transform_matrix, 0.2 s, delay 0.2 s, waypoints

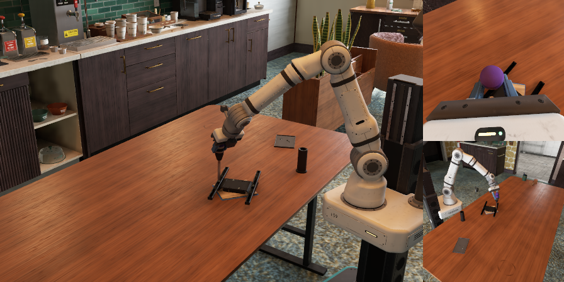R 376 -452 173, -10 -60 -79, -99 17 0, 37. Base. Camera 1498 866 930, -59 -71 -39, -77 64 0
matrix: -0.134 -0.986 -0.100 0.376 -0.779 0.167 -0.605 -0.452 0.613 -0.003 -0.790 0.173; gripper: 0.037
base: 0.000 0.000 0.000

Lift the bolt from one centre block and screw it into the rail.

matrix: -0.132 -0.985 -0.108 0.376 -0.772 0.170 -0.612 -0.452 0.621 0.003 -0.783 0.168; gripper: 0.027
base: 0.001 0.000 0.000
